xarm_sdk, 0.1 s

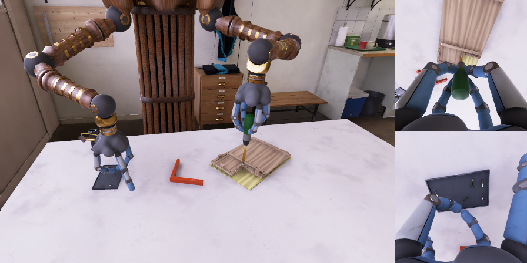R 664 -272 30, 0 0 -100, -47 88 0, 4, tips 0 -12 163, 146 0 157, 0 12 163, -143 0 160. L 714 245 208, 0 -3 -100, -3 100 -3, 29, tips 0 25 178, 26 1 178, 1 -24 178, -23 0 178. Base. Camera 1467 -108 629, -86 18 -48, 19 98 1
right.set_servo_cartesian([664.5, -271.9, 29.9, 179.7, -0.1, -152.1])
right.set_gripper_position(17)
right.move_thumb(0.0, -11.8, 162.6)
right.move_index(146.0, -0.2, 157.5)
right.move_middle(0.4, 11.7, 162.5)
right.move_ring(-143.2, -0.3, 160.1)
left.set_servo_cartesian([714.4, 245.4, 208.0, -178.3, 0.0, -178.5])
left.set_gripper_position(127)
left.move_thumb(0.0, 25.2, 177.7)
left.move_index(25.9, 0.6, 178.1)
left.move_middle(1.1, -23.7, 177.7)
left.move_ring(-23.0, 0.2, 177.7)
base.move(0.0, 0.0, 0.0)

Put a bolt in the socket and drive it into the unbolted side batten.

right.set_servo_cartesian([664.4, -271.9, 29.9, 179.7, -0.1, -152.0])
right.set_gripper_position(16)
right.move_thumb(0.0, -11.7, 162.6)
right.move_middle(0.4, 11.8, 162.5)
right.move_ring(-147.1, -0.3, 156.2)
left.set_servo_cartesian([714.4, 245.6, 204.5, -178.3, 0.0, -178.5])
left.set_gripper_position(61)
left.move_thumb(4.0, -2.9, 160.8)
left.move_index(-16.1, 0.6, 149.1)
left.move_middle(3.1, 15.2, 148.9)
left.move_ring(3.9, 0.4, 160.9)
base.move(0.0, 0.1, 0.0)
